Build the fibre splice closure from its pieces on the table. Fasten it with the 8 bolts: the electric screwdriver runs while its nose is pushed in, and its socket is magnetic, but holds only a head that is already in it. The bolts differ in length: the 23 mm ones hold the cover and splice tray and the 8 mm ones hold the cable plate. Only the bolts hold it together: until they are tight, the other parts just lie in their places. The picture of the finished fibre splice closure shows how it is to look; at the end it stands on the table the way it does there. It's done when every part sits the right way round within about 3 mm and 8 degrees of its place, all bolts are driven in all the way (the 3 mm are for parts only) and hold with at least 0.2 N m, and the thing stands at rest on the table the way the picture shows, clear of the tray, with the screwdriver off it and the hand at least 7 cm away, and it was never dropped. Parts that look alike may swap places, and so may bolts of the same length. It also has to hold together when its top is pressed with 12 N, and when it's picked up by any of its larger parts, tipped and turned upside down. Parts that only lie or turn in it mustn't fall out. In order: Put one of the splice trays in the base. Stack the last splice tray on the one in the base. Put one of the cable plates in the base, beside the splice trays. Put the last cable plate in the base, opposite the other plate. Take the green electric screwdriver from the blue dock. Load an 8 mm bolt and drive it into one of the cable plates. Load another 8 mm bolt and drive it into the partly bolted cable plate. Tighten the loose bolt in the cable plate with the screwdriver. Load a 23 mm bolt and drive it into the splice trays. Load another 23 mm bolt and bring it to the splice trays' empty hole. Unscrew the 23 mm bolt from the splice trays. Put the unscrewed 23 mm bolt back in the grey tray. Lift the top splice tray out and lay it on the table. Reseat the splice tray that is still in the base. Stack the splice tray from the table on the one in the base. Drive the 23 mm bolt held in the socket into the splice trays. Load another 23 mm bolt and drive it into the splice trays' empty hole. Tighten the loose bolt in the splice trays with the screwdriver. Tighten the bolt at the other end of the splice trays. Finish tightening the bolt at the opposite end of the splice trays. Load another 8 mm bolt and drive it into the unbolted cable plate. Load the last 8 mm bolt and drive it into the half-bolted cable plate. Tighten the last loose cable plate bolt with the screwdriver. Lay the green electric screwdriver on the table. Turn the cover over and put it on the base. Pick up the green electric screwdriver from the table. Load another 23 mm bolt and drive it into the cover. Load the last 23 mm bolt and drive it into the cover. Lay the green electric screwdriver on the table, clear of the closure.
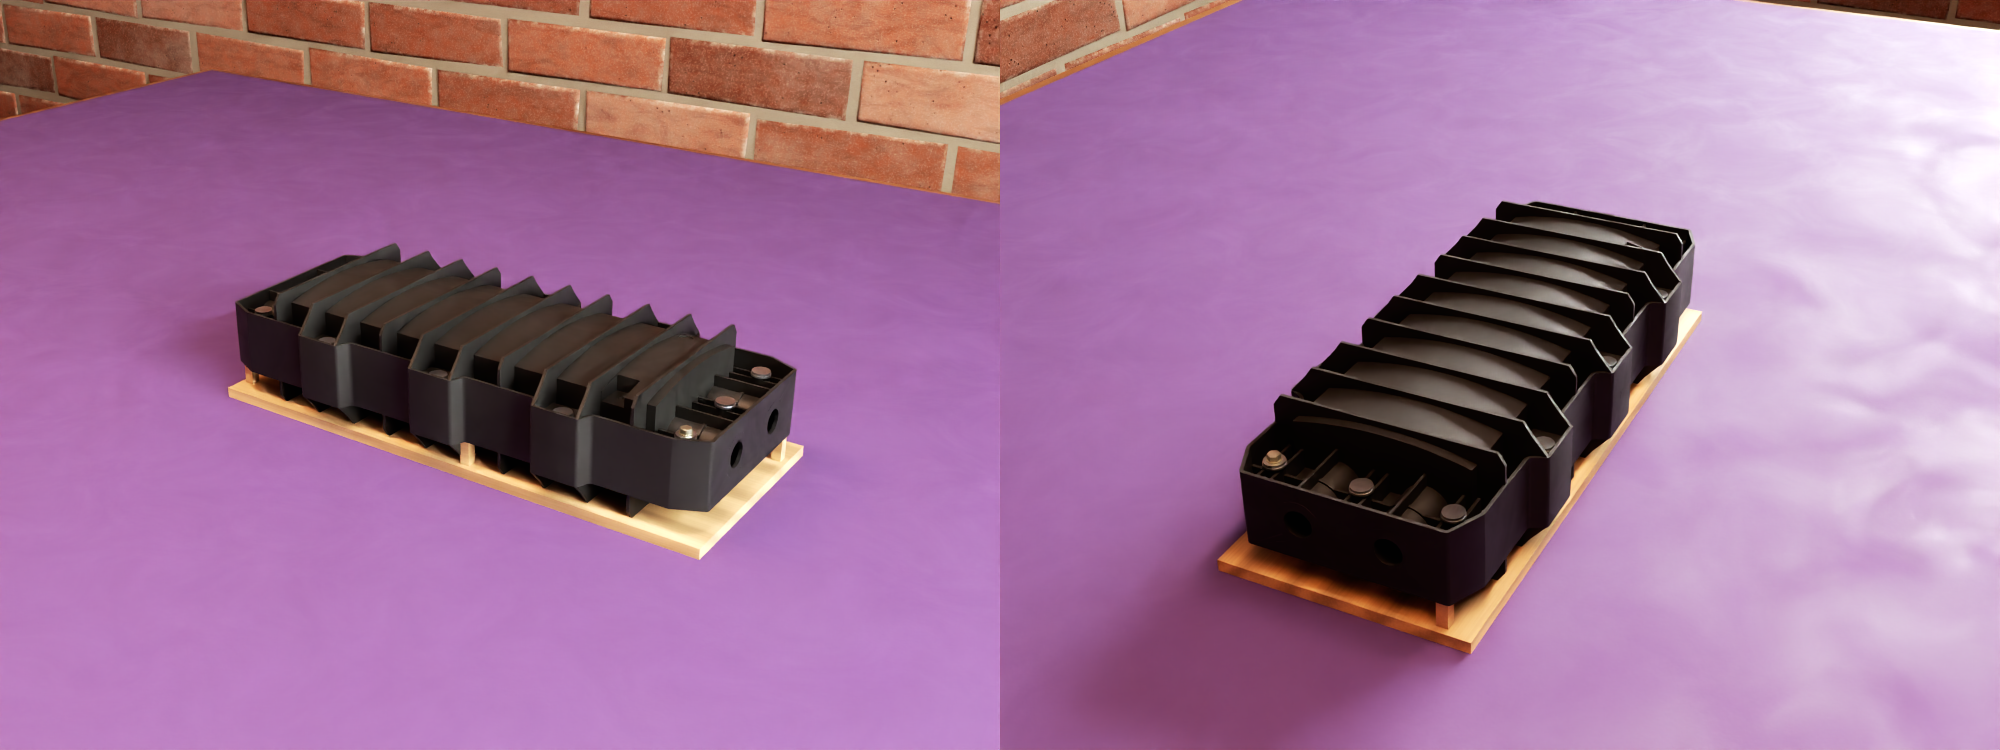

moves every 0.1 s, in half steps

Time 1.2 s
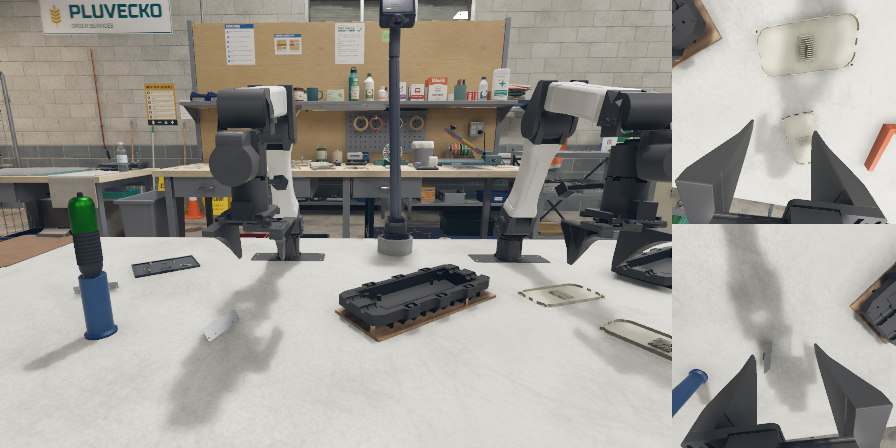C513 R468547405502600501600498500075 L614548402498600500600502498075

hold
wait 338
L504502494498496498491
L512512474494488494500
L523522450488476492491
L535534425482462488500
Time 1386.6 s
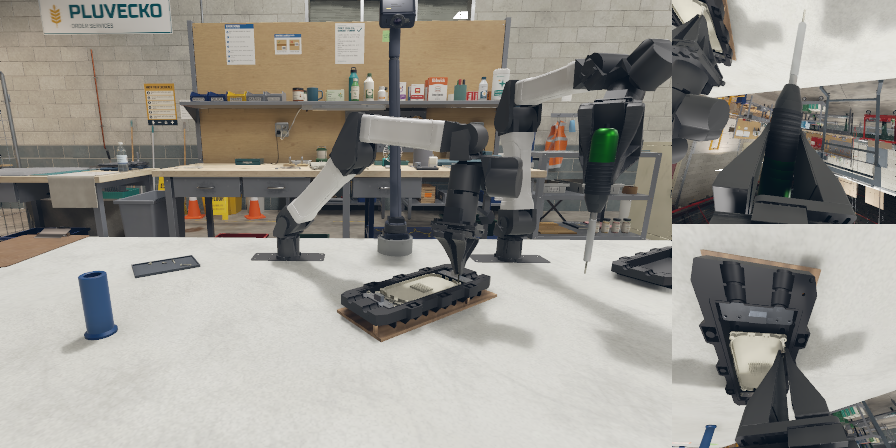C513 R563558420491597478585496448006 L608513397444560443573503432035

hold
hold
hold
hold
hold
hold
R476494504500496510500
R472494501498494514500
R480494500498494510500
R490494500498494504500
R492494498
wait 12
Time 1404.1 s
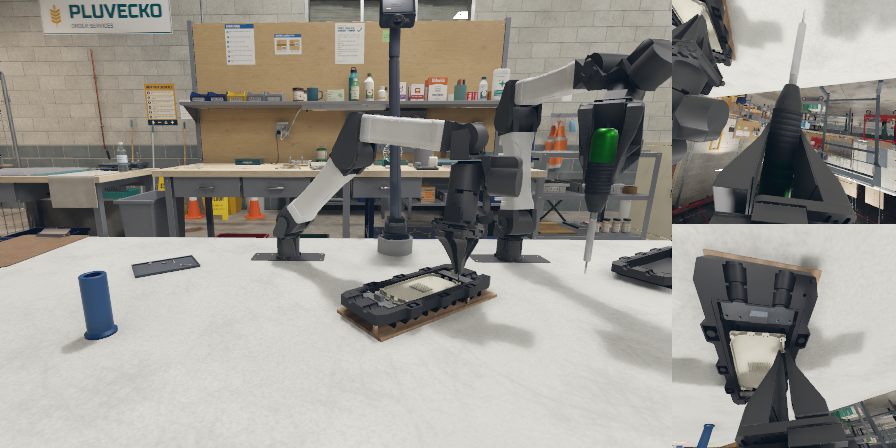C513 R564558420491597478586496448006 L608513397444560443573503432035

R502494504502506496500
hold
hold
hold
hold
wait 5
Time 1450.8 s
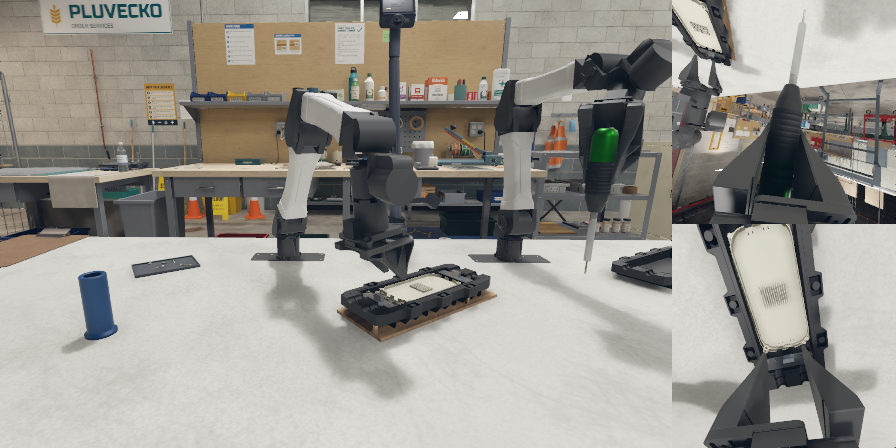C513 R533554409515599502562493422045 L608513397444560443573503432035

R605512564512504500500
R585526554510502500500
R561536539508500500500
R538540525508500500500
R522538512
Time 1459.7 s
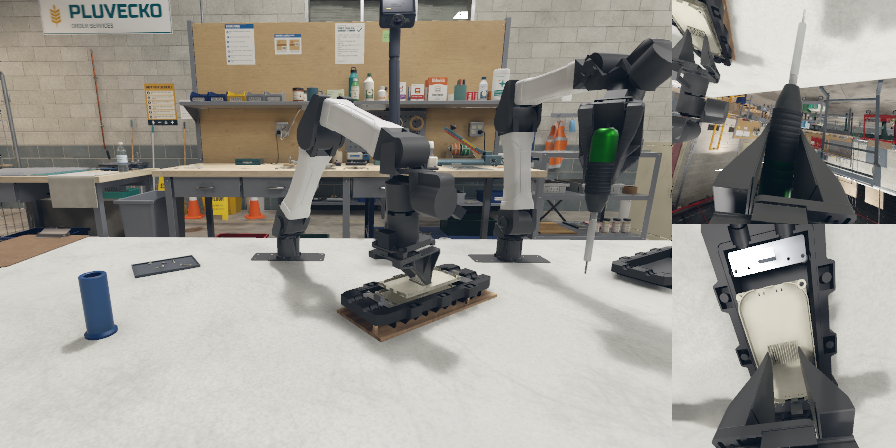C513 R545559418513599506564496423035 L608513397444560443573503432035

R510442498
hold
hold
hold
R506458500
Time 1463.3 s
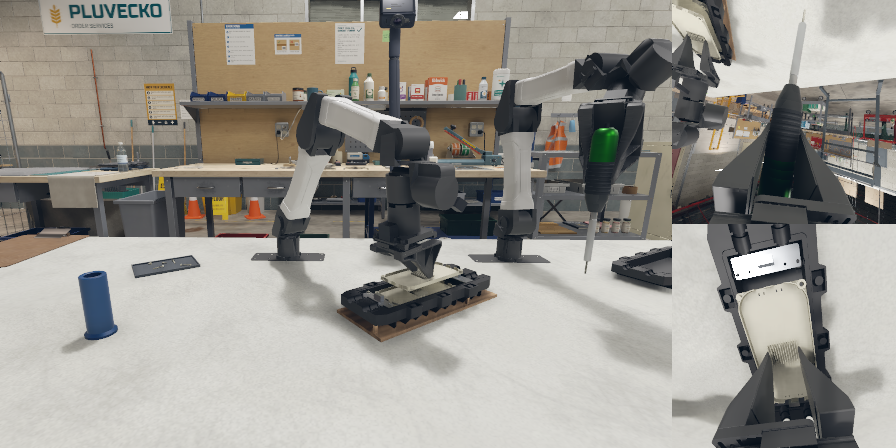C513 R545556417514599505564494423035 L608513397444560443573503432035

hold
hold
hold
hold
hold
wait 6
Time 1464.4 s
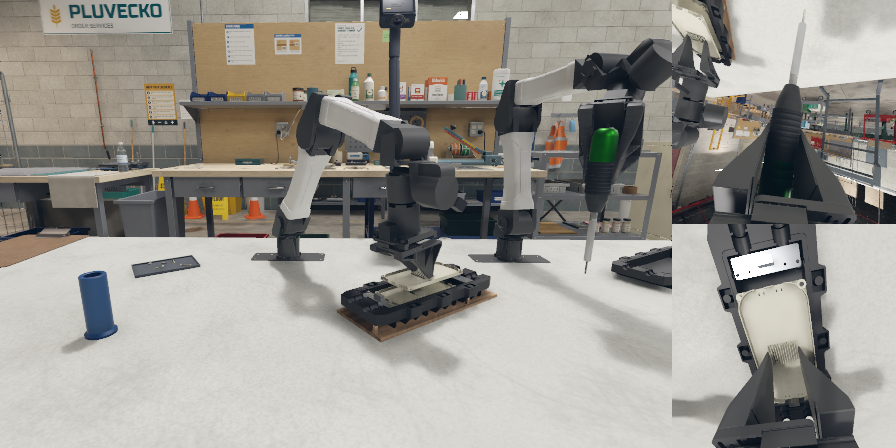C513 R545556417514599505564494423035 L608513397444560443573503432035

hold
hold
hold
hold
hold
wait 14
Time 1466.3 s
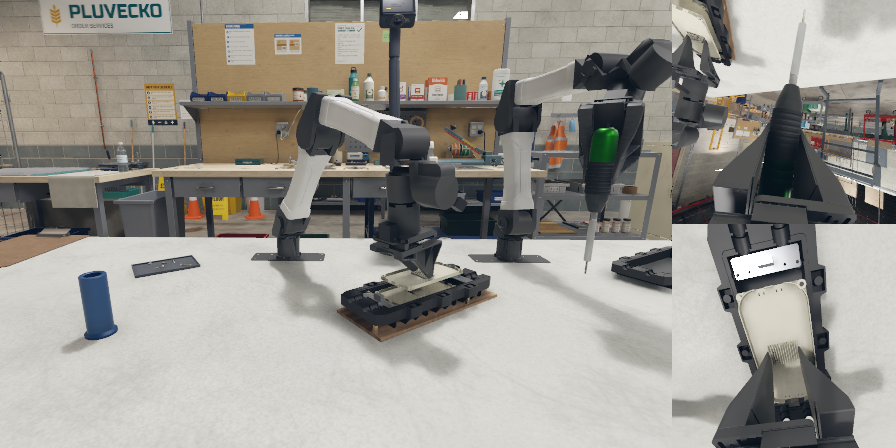C513 R545556417515599505564494423035 L608513397444560443573503432035

hold
hold
hold
hold
hold
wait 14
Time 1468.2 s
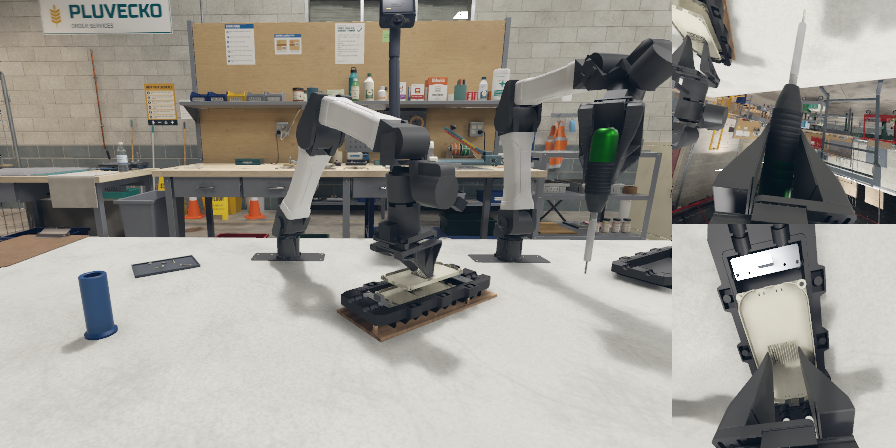C513 R545556417515599505564494423035 L608513397444560443573503432035

hold
hold
hold
hold
hold
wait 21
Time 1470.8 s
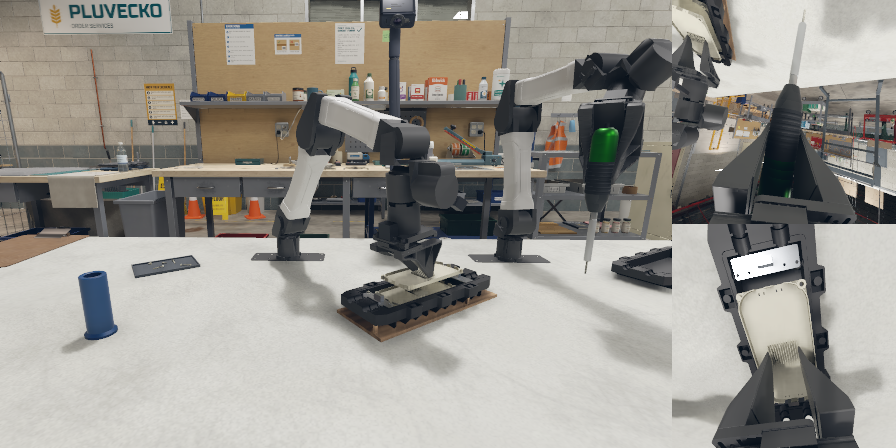C513 R545556417515599504564494423035 L608513397444560443573503432035

hold
hold
hold
hold
hold
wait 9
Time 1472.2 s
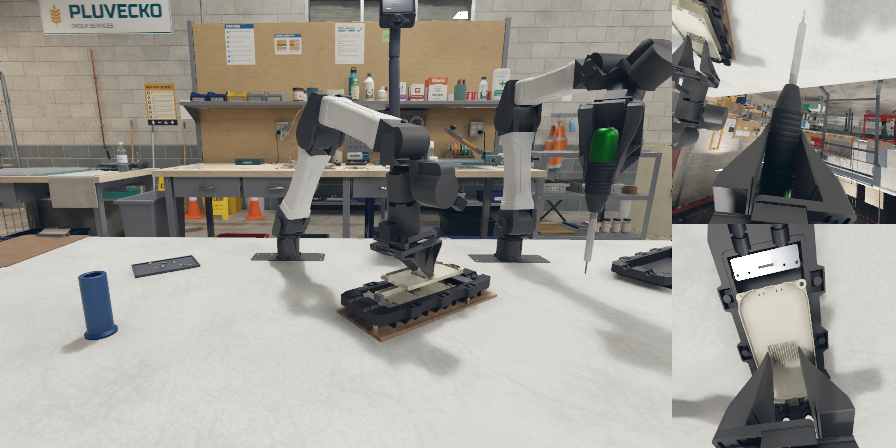C513 R545556417515599504564494423035 L608513397444560443573503432035

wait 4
R504468504
R498474518500496498500
R489482538502490504500
R485482566504484508500
R482478594506476510500
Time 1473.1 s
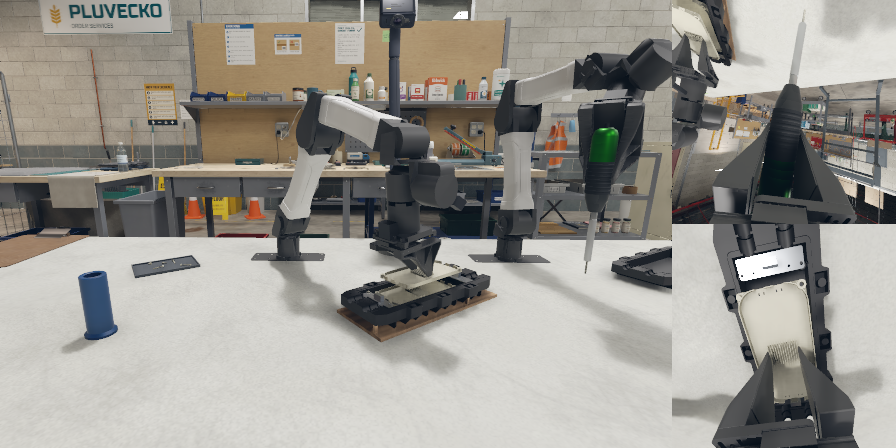C513 R545556420514599506566495425035 L608513397444560443573503432035

R478472622508470510500
R474464636508464510500
R465462641506462510500
R459464643504462510500
R472474630500468504500
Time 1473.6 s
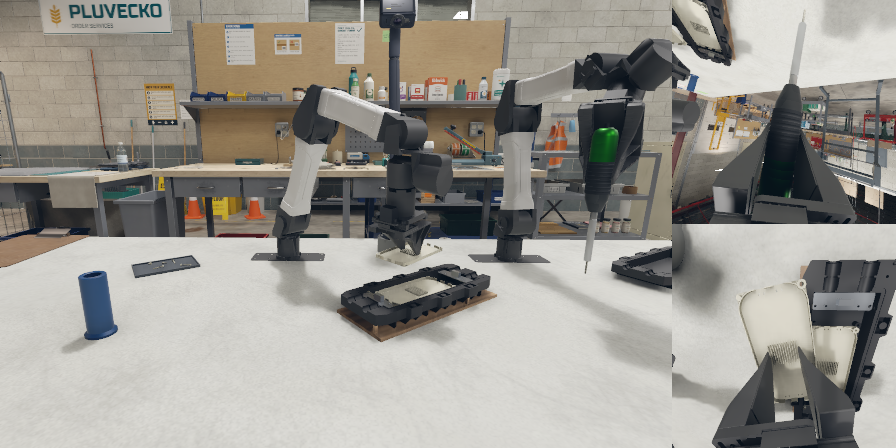C513 R543552443508599512579501439035 L608513397444560443573503432035

R490486610494478496500
R520504588490488486500
R551524571488498478500
R573552553490506474500
R581580541492512476500
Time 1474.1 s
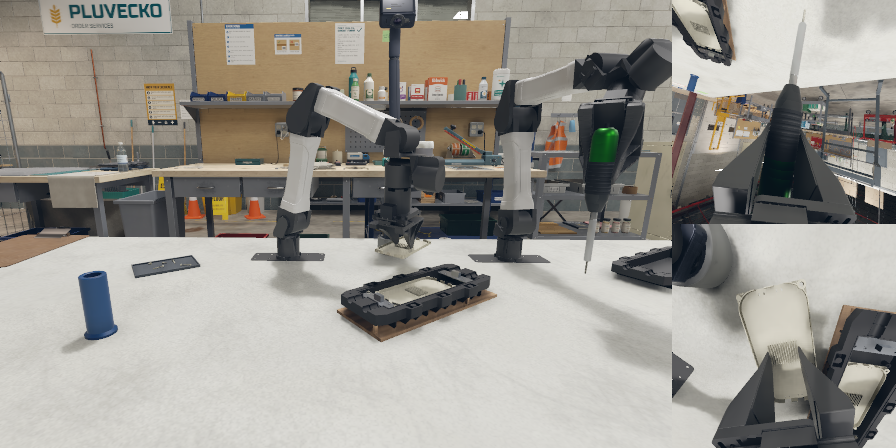C513 R546556461509599511585498447035 L608513397444560443573503432035

R567588531496512480500
R550584525498510486500
R530572519502506492500
R516562514504504498500
R506548512504502500500
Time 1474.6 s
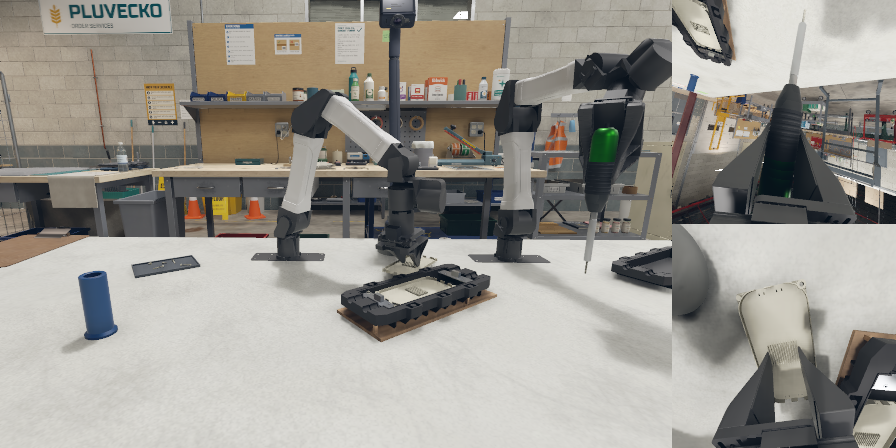C513 R550568465513599510583495445035 L608513397444560443573503432035

R502536510
R500530510504502502500
R498526510
R500524510
R498522510504502504500
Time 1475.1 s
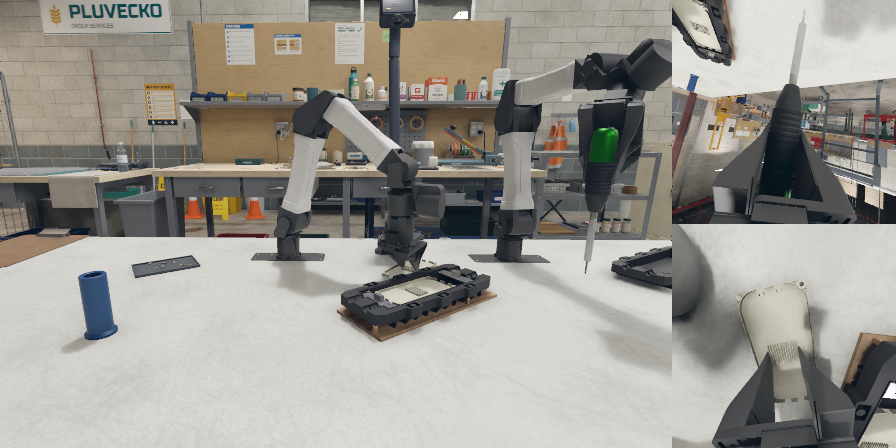C513 R550571466513599510583495445035 L608513397444560443573503432035

R498522508
R498520508
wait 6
R498518508
R500508504502500502500
R500500500500500500508
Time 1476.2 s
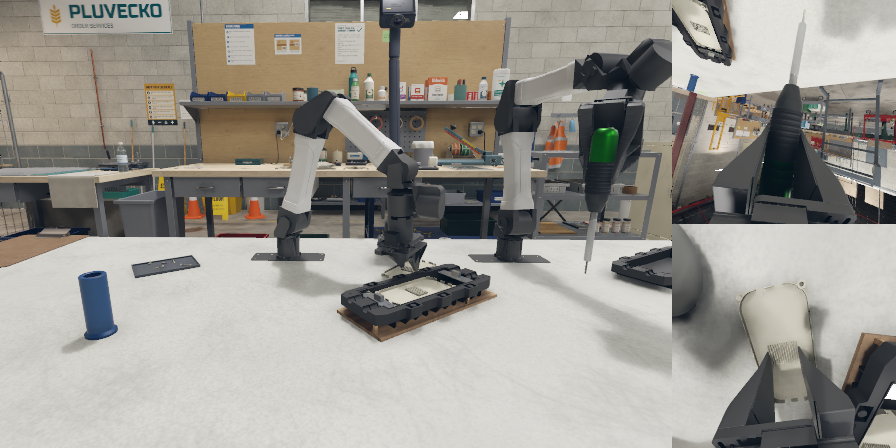C513 R550571466513599510583495445035 L608513397444560443573503432035

R502496498
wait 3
R504488498498500496500
R506478498496500492500
R508472496
R510470496496500490500
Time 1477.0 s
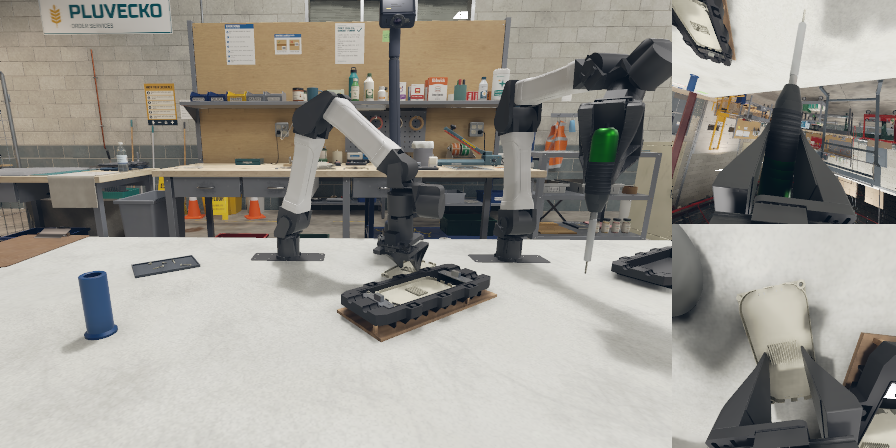C513 R550570465513599510583494445043 L608513397444560443573503432035

R508470498
R508474498496500492500
hold
hold
hold
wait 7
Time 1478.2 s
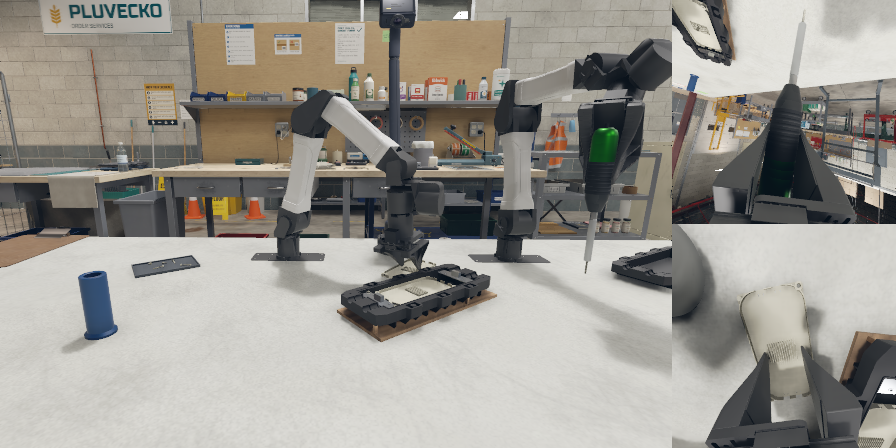C513 R550569465514599509583493445043 L608513397444560443573503432035

hold
hold
hold
hold
hold
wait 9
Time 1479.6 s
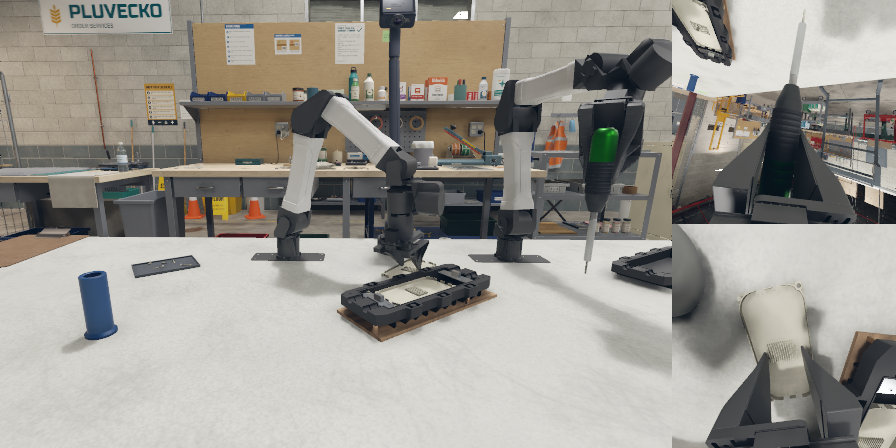C513 R550569465514599509583493445043 L608513397444560443573503432035

hold
hold
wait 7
R504480498
R500476498498502498500
R492468496500502500500
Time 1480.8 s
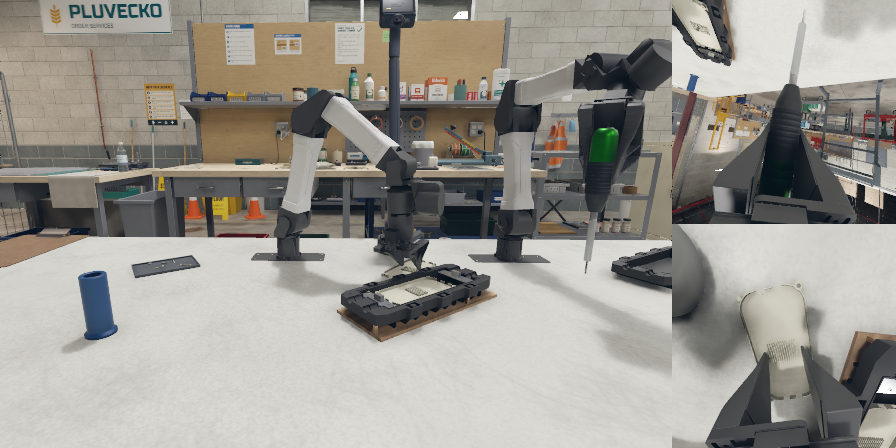C513 R550569465514599509583493445043 L608513397444560443573503432035

R484458496500500504500
R476450492500498510505
R474444478500496514500
R471444453498498518500
R469442425494500518500
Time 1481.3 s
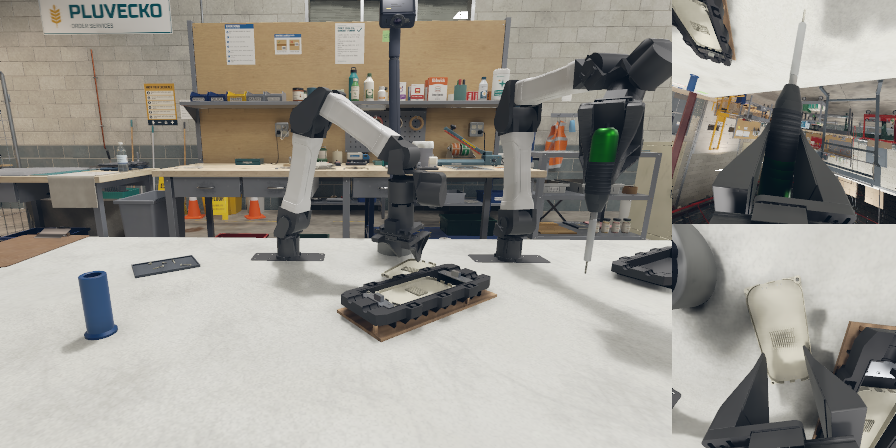C513 R548564463510599510583497445048 L608513397444560443573503432035

R468448401492504518500
R468462383492508518500
R468476373494514518503
R470488365494520516500
R474498364496526514497
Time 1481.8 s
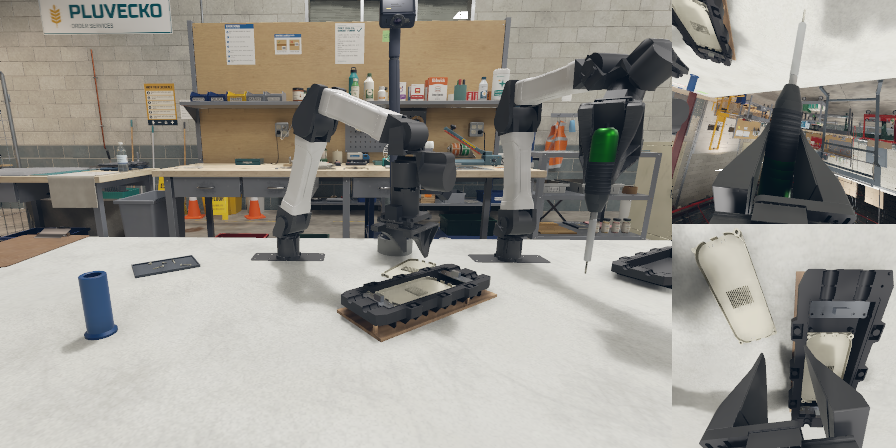C513 R546554439508600502576496436049 L608513397444560443573503432035

R478508368496530514500
R482518374498532510500
R490526386494528506500
R492534408494524504500
R487540444500518506500
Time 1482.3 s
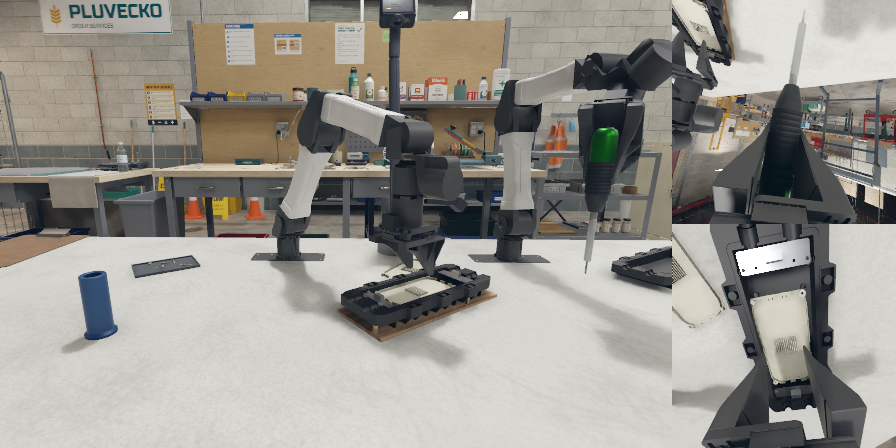C513 R544557418506600498565495424048 L608513397444560443573503432035

R487542472502512506503
R490534484502508506500
R494526488500506504497
hold
hold
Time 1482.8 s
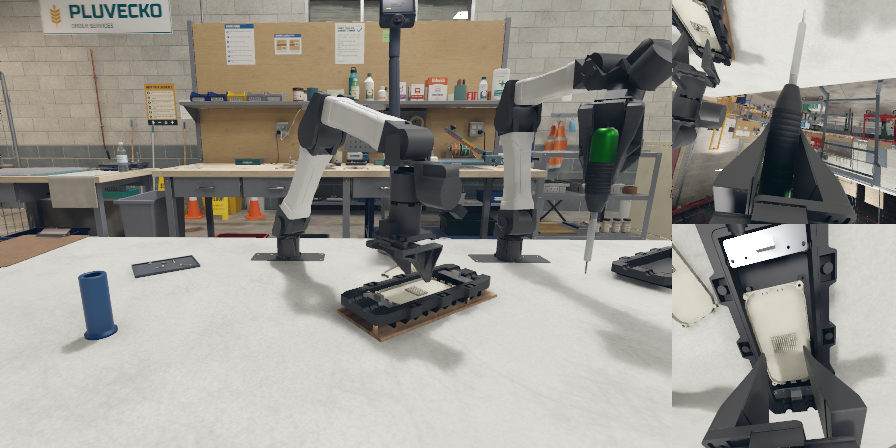C513 R543559417504600499564497423048 L608513397444560443573503432035

hold
R496522490500504504500
hold
R496522490500504504503
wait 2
R496522490500504504497
hold
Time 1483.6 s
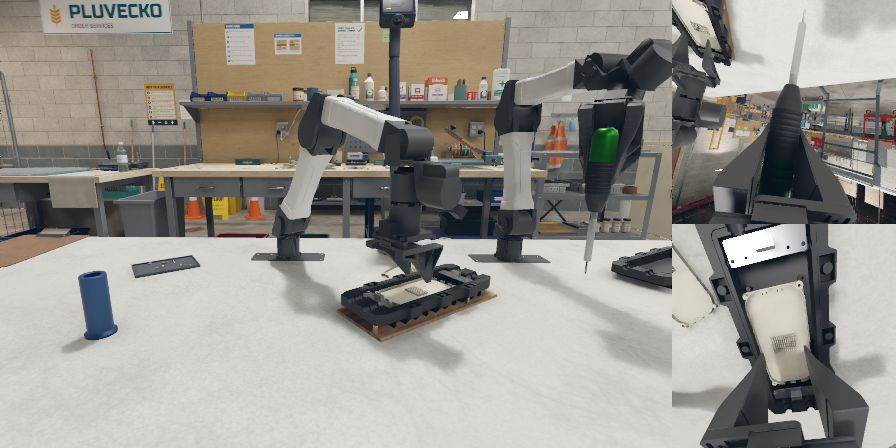C513 R543559417504600499564497423048 L608513397444560443573503432035

hold
hold
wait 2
R496522490500504504503
hold
R496522490500504504497
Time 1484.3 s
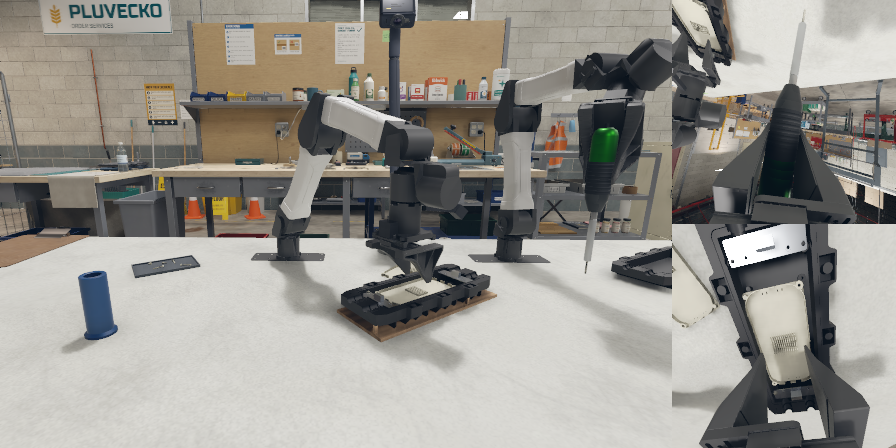C513 R543559417504600499564497423051 L608513397444560443573503432035

hold
hold
hold
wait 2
R496522490500504504503
hold
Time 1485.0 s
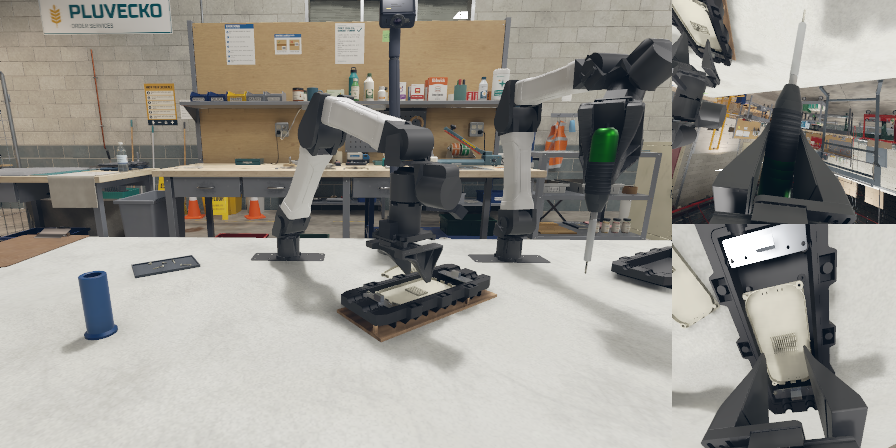C513 R543559417504600499564497423051 L608513397444560443573503432035

R496522490500504504497
hold
R496522490500504504497
hold
hold
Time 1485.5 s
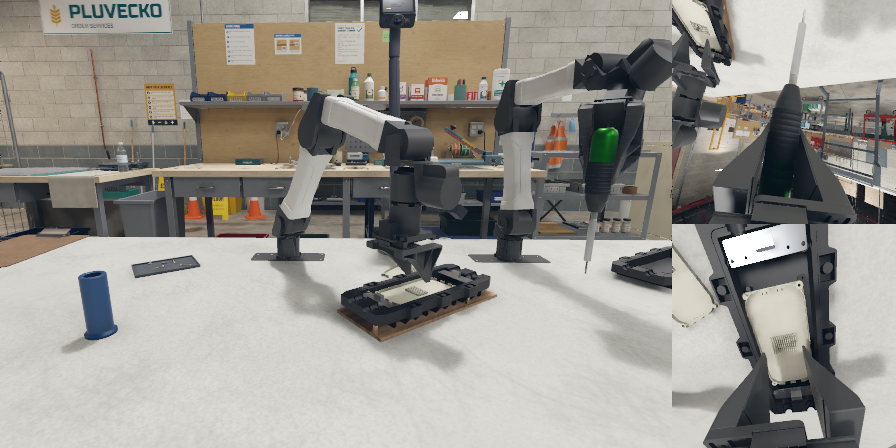C513 R543559417504600499564497423046 L608513397444560443573503432035

hold
hold
hold
hold
hold
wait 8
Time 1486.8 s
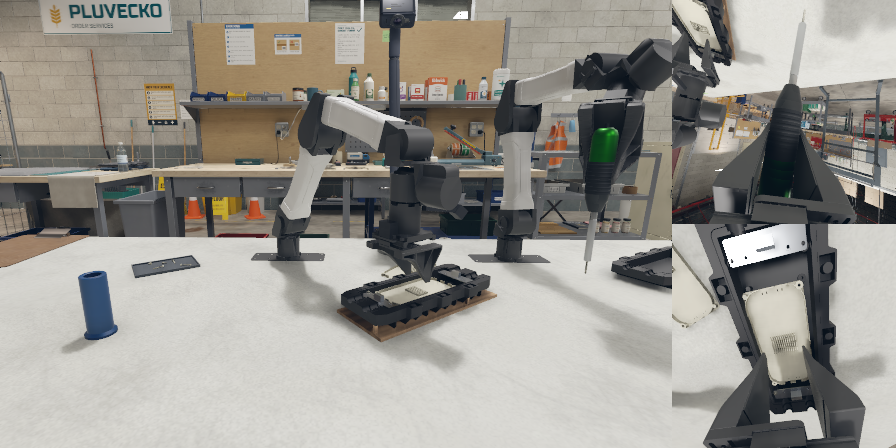C513 R543559417504600499564497423046 L608513397444560443573503432035

hold
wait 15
R498514486496502500500
R504500480488500494500
R504502476484498492500
R500512478
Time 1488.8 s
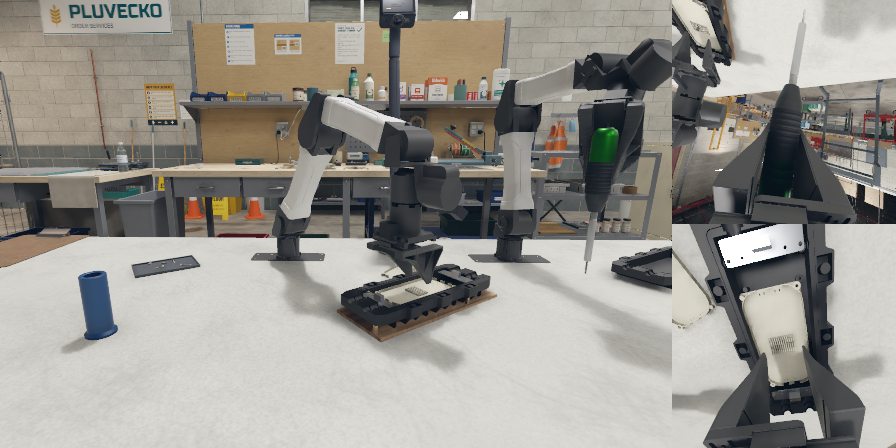C513 R543559416505600498564495423046 L608513397444560443573503432035

R496528484490498496500
R492546490496498502500
R490548494500498504500
R488542496
R488538496502500506500
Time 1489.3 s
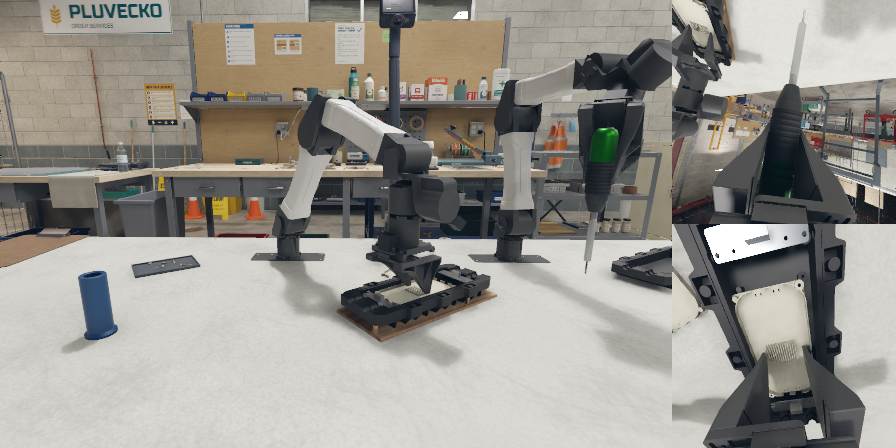C513 R543565416506600498564495423046 L608513397444560443573503432035

hold
hold
hold
hold
hold
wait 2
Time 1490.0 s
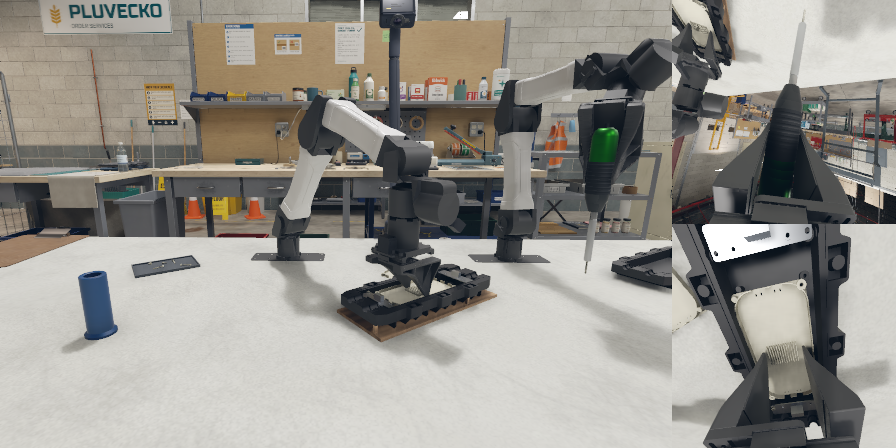C513 R543566416505600498564495423046 L608513397444560443573503432035

hold
hold
hold
hold
hold
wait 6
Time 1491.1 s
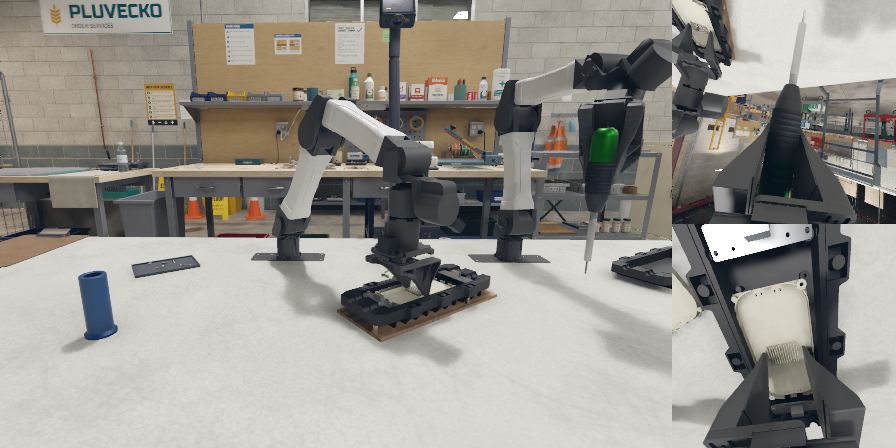C513 R543566416505600498564495423046 L608513397444560443573503432035

R490526494500500504497
hold
R490526494500500504497
hold
R490526494500500504497
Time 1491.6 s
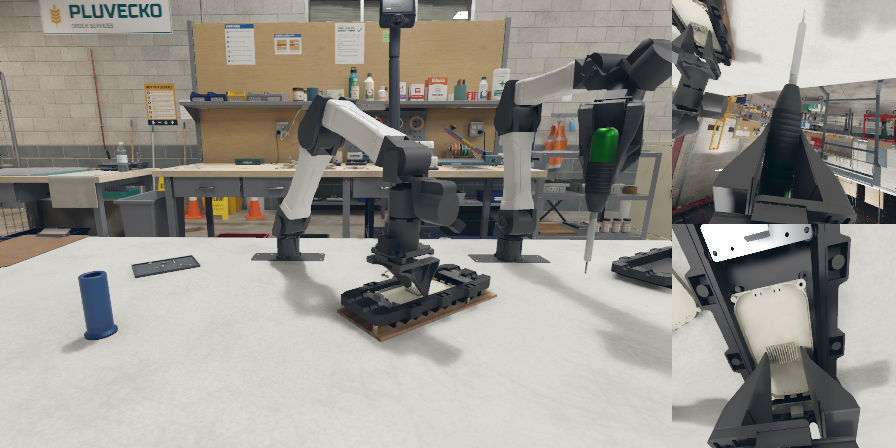C513 R543566416505600498564495423037 L608513397444560443573503432035

hold
R490526494500498504497
hold
R490526494500500504497
hold
R490526494500500504497
R490526494500500504497
hold
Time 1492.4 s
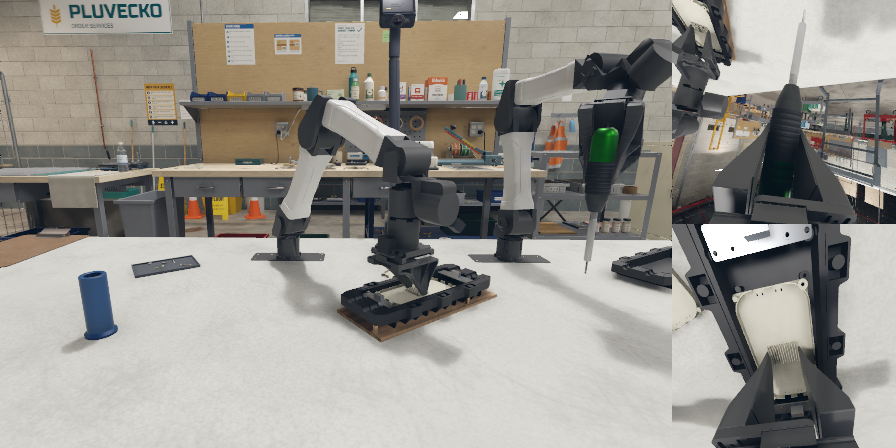C513 R543566416505600498564495423035 L608513397444560443573503432035

R490526494500500504497
hold
hold
hold
hold
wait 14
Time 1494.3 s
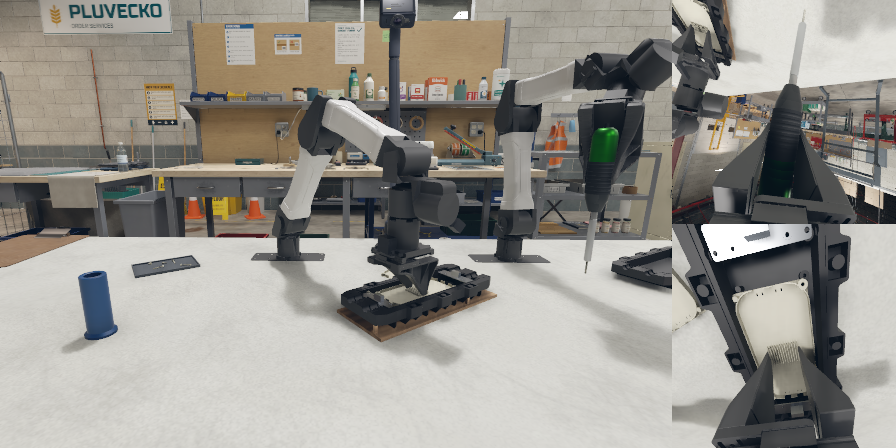C513 R543566416505600498564495423035 L608513397444560443573503432035

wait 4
R492522496502500504500
R498512500506502502500
R504502504508504502500
R508498508510504500500
R512494508
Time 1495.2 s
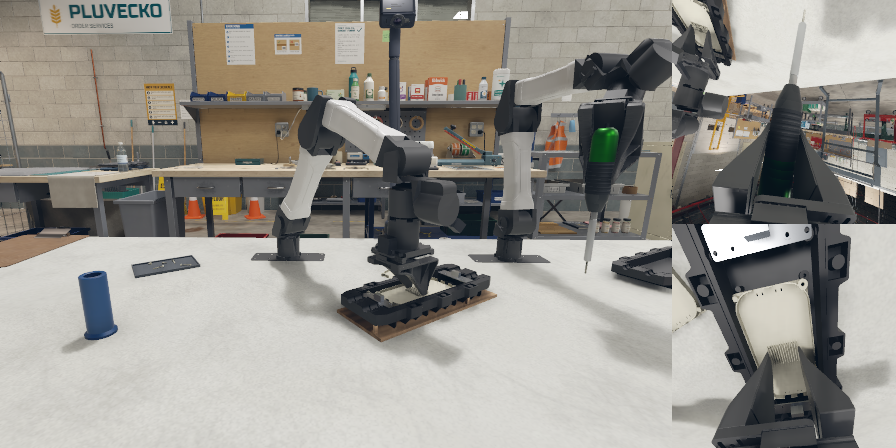C513 R543565416505600499564496423035 L608513397444560443573503432035

R516494510508506500500
R520500510
R520512510506506498500
R520516510502504496500
R520502508498502494500
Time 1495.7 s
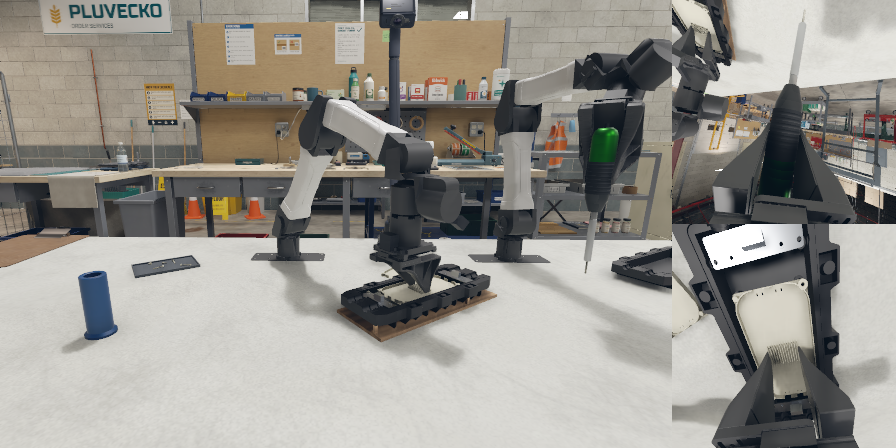C513 R545564417506600499562495422035 L608513397444560443573503432035

R518488504496502492500
R514484502494502490500
R514482500
hold
hold
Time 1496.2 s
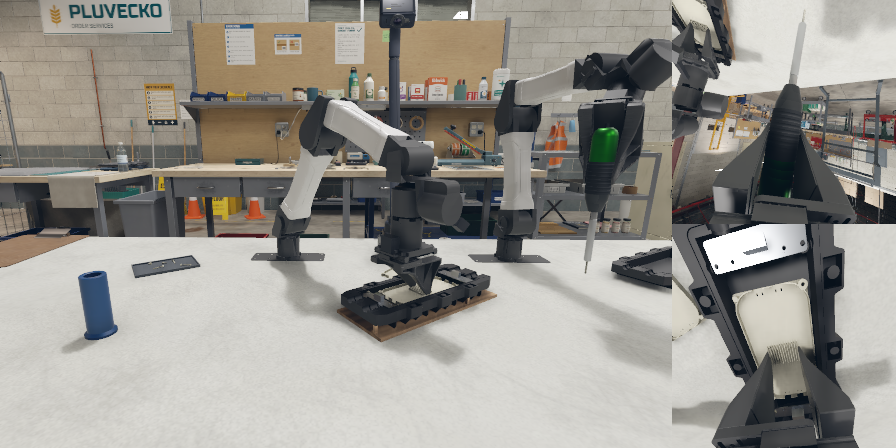C513 R545565417506600499562495422035 L608513397444560443573503432035

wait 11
R512478500496502492500
hold
hold
hold
hold
hold
hold
hold
R512482500
R506500500500500498500
R498518500504500504500
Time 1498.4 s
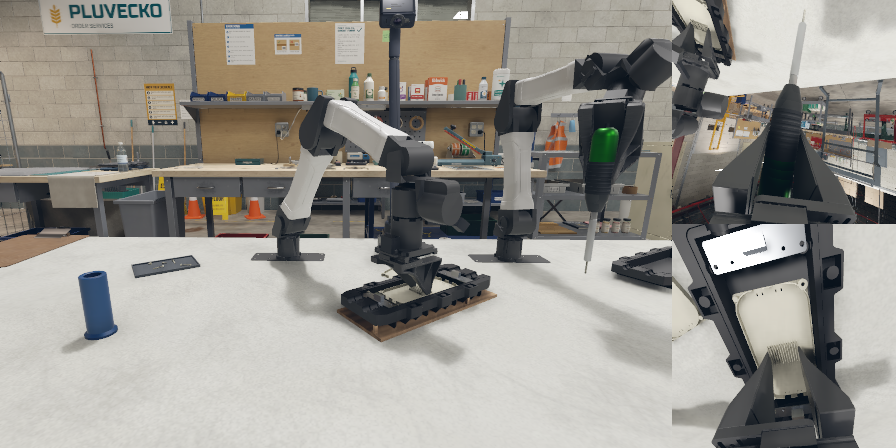C513 R545565417507600499562495422035 L608513397444560443573503432035

R496522500506500504500
R496522500
hold
hold
R500520502504500504500
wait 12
